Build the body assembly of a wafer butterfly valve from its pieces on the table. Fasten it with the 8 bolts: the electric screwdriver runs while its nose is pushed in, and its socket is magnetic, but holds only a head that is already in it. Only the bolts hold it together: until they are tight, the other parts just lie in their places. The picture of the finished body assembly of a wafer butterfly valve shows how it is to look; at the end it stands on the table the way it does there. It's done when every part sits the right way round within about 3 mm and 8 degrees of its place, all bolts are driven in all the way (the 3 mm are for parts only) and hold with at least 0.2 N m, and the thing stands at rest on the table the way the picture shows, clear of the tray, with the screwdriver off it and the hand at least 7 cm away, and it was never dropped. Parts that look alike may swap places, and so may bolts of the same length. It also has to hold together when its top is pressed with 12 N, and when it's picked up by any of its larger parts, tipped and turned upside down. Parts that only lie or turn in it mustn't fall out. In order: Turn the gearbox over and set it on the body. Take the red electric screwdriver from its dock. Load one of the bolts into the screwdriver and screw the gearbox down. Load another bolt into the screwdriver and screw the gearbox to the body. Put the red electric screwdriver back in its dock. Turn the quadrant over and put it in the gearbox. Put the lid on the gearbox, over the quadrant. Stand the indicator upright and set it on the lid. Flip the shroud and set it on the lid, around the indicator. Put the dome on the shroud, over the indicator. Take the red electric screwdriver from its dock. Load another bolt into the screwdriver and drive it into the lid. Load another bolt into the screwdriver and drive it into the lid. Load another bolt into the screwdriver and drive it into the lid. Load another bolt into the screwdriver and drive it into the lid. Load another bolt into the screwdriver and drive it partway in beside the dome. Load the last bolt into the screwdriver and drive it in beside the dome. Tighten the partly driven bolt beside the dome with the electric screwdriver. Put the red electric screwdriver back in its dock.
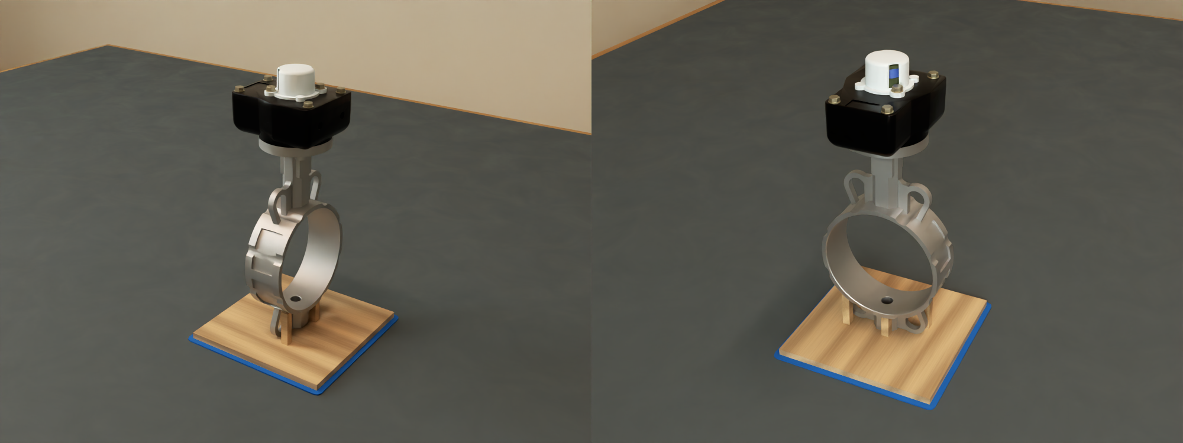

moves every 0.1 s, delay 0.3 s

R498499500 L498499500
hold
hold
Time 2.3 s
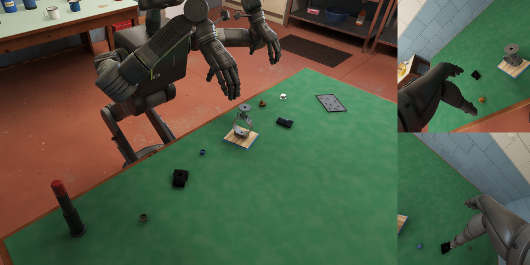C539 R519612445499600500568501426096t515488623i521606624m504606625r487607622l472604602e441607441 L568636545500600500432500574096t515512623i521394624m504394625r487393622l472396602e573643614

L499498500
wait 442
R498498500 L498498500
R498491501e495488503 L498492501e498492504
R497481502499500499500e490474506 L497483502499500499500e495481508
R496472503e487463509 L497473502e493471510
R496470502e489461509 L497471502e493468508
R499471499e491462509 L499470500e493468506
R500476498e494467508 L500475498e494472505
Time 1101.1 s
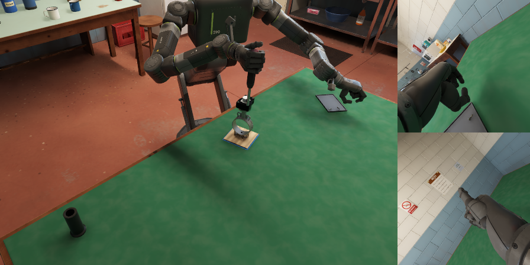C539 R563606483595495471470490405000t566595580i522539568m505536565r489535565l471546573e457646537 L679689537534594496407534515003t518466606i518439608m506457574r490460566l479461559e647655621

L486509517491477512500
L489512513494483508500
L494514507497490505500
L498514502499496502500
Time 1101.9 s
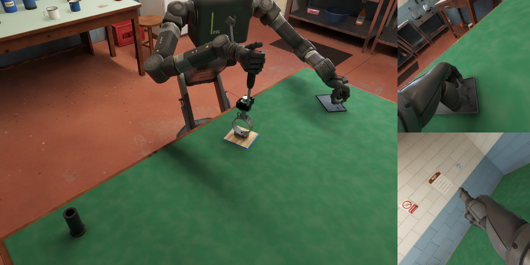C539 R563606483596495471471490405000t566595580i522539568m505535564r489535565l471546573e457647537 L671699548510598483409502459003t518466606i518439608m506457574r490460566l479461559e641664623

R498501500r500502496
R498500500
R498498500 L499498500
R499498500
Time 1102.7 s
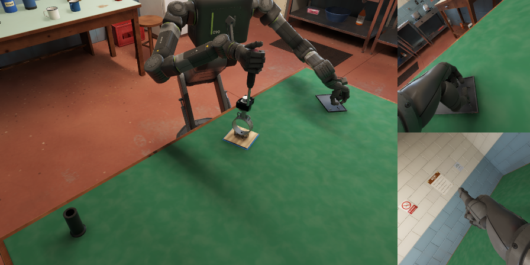C539 R563606483595495471470490405000t566595580i522539568m505535564r489534564l471546573e457646537 L671700548510598484408502460003t518466606i518439608m506457574r490460566l479461559e641664624

R499504500
R499503500
R499502499m500503496r500502496l500500499
R499500500
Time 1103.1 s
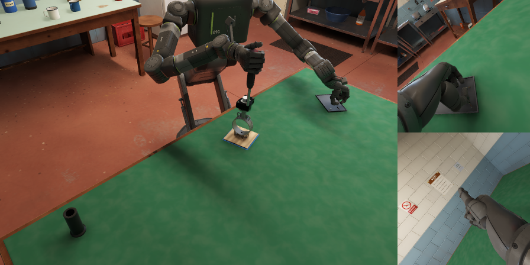C539 R563606483595495471470490405000t566595580i522538568m505535564r489534564l471546573e457647537 L670700548510598484408502460003t518466606i518439608m506457574r490460566l479461559e641664624

R499499500
R498498500
R498498500
hold
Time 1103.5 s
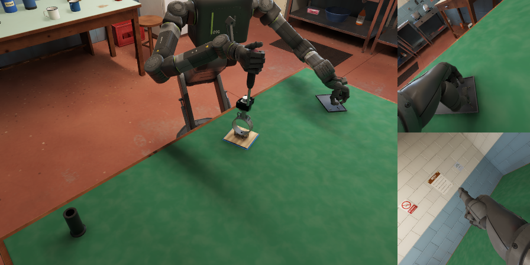C539 R563606483595495471470490405000t566595580i522539568m505535564r489534564l471546573e457647537 L670700548510598484408502460003t518466606i518439608m506457574r490460566l479461559e641664624

hold
hold
hold
hold
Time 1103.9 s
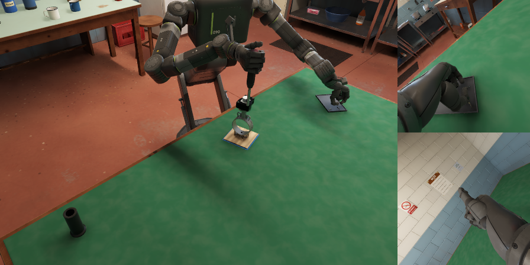C539 R563606483595495470470491405000t566595580i522539568m505535564r489534564l471546573e458647537 L670700548510598484408502460003t518466606i518439608m506457574r490460566l479461559e641664624

R499497501
R499495501
R499491501
R499487502m500503495e500491496
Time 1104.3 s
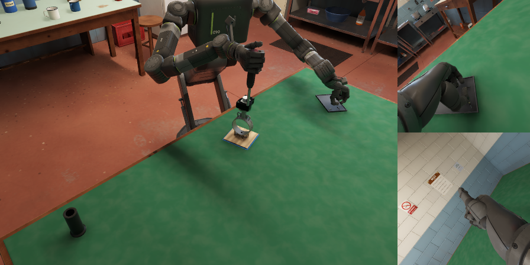C539 R563605483595495470470491405000t566595580i522539568m505535564r489534563l471546573e458647537 L670700548510598484408502460003t518466606i518439608m506457574r490460566l479461559e641664624

R499485502
R499488502
R499492501
R499496501
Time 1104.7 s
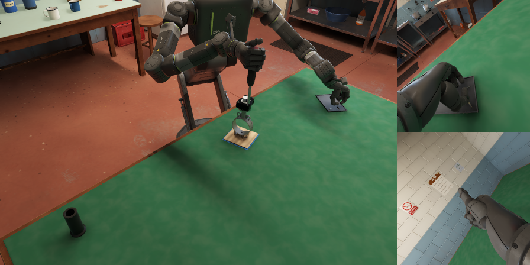C539 R563603483595494470470491405000t566595580i522538568m505535564r489534563l471546573e458645537 L670700548510598484408502460003t518466606i518439608m506457574r490460566l479461559e641664624

hold
hold
hold
hold
hold
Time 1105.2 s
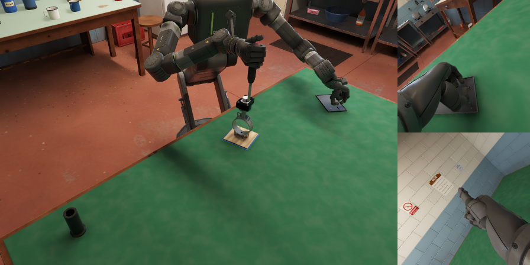C539 R563600483595494471470491405000t566595580i522538568m505535563r489534563l471546573e458643536 L670700548510598484408502460003t518466606i518439608m506457574r490460566l479461559e641664624

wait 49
L501503500500499500500
L502510499
L502513499500499500500
L501510499
L500505500
L499503501
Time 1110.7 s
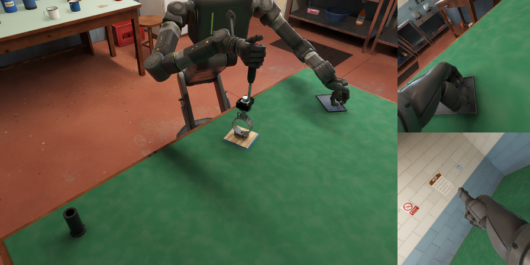C539 R563600483595494470470490405000t566595580i522538568m505535563r489534563l471546573e458643536 L671702547510598484409502459003t518466606i518439608m506457574r490460566l479461559e641665623

L499502501
hold
L499500501500499500500
hold
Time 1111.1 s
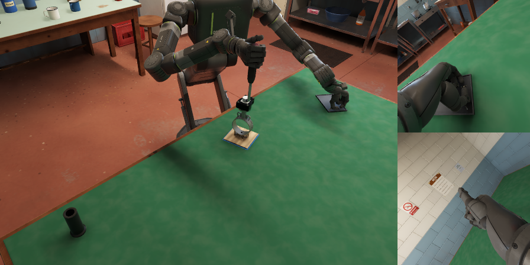C539 R563600483595494470470490405000t566595580i522538568m505535563r489534563l471546573e458643536 L671705547510598484409502459003t518466606i518439608m506457574r490460566l479461559e640666623

hold
Lt500500501
hold
Lt500501501
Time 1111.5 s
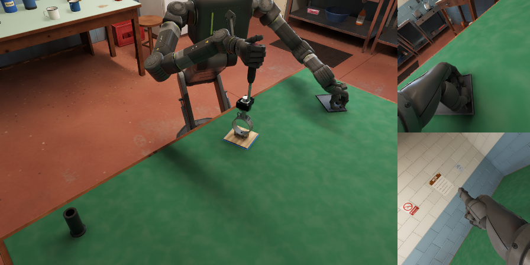C539 R563600483595494470470490405000t566595580i522538568m505535563r489534563l471546573e458643536 L671705547510598484409503458003t518466606i518439608m506457574r490460566l479461559e639666623

hold
hold
hold
hold
hold
hold
hold
hold
hold
Lt499502501
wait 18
Lt500499501i500502500
Lt500499499i500502499
Lt501496498i501504498m500500497r500500498l500500498
Lr500500497
L500500501t500497499m500500497l501500497
L499498501m500500497r500500497
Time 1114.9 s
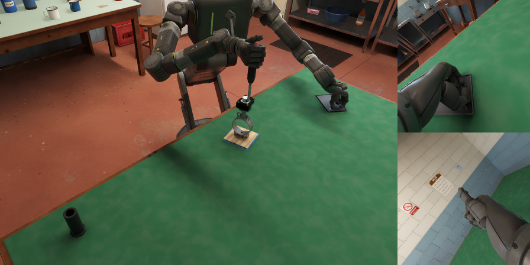C539 R563600483595494470470490405000t566595580i522538568m505535563r489534563l471546573e458643536 L671705547510598484409502458002t517466606i518441607m506457574r490460566l479461559e639666623

Li500501500m500500497r500500497l501499498
Lt500499500i500501500m500500497l500500498
Li500502500m500500497r500500497l500500498
Lt500499500m500500497r500499498l500500498
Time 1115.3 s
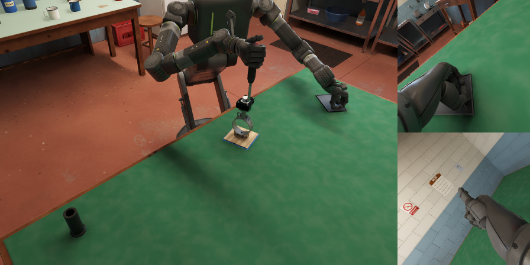C539 R563600483595494470470490405000t566595580i522538568m505535563r489534563l471546573e458643536 L671706547510598484409502458000t518462604i519443606m506457570r490460562l479461556e639666623

Lt500502502i500498502m500500506r500500505l500501504
L500499500t500498502i500502502m500500508r500500507l500501506
L500500500t500497502i500503502
hold
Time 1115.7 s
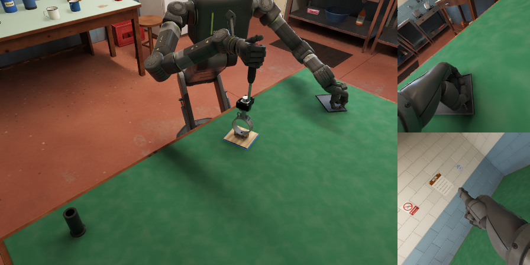C539 R563600483595494470470490405000t566595580i522538568m505535563r489534563l471546573e458643536 L671706547510598484409502458000t518462604i519445606m506457566r491460559l479460554e639666623

Lt500496501i500503500
Lt500499499i500502499m500499500l500500499
Lt500498498i501504497m500500497r499500497l500500498
Ll501500497
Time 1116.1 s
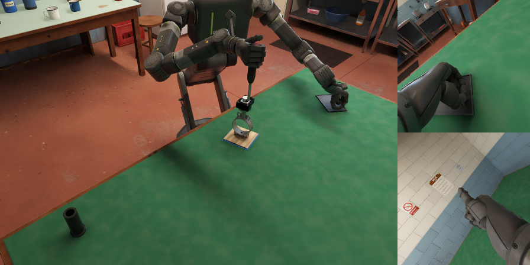C539 R563600483595494470470490405000t566595580i522538568m505535563r489534563l471546573e458643536 L672705547510598484409502458000t518460606i519447608m506457574r491460566l479461560e639666623

Lt501496498i501504498m500500497
Lm500500497r500500497l501499497
Lm500500497
Lm500500497r500500497l500500498
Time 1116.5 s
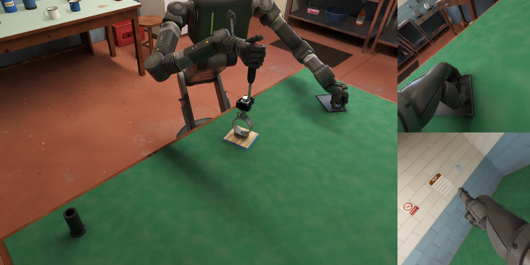C539 R563600483595494470470491405000t566595580i522538568m505535563r489534563l471546573e458643536 L672705547510598484409502458000t518460606i519447608m506457572r490460564l479461558e639666623

Lm500500497r500500497l500500498
Lt500498499i500502499m500500497r500499498
L499499500m500499499l500499499
L499498500m500499501r500499500l500499500
L499497501m500500502r500500501l500500501
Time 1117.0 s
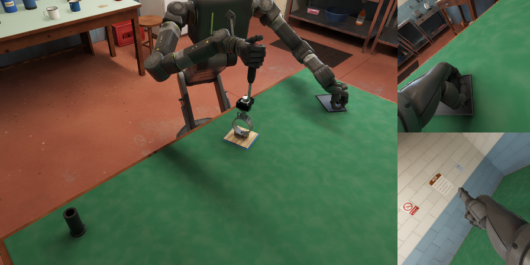C539 R563600483595494470470490405000t566595580i522538568m505535563r489534563l471546573e458643536 L672705547510598484409502458000t518460606i519447608m507457567r490460560l479461554e639666623

L499495501499501500500
L499495501499500500500r500500501
L498495504500497500500
L496497507500492500500
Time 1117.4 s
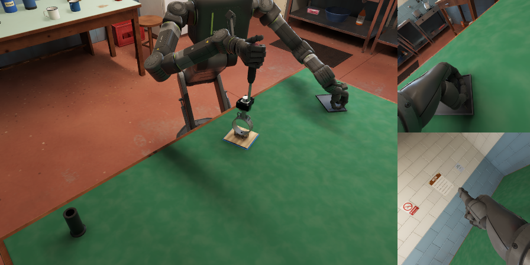C539 R563600483595494470470491405000t566595580i522538568m505535563r489534563l471546573e458643536 L671705547510598484409502458000t518460606i519447608m507456567r490459559l478460554e639666623

L495498510500487500500
L493499511500483500500m500500501
L494498510500482500500e497498490
L494498508500483500500e516477491
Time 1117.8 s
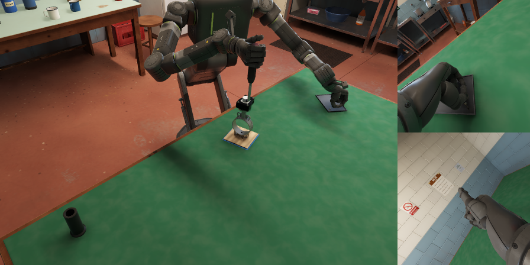C539 R563600483595494470470490405000t566595580i522538568m505535563r489534563l471546573e458643536 L671704548511598484411502454000t518460606i519447608m507456568r490459560l478460554e639666623

L495498509500483500500e529459493
L496498513501483500500e528456493
L497498513500485500500e519467494
L497499511500488501500e511478495
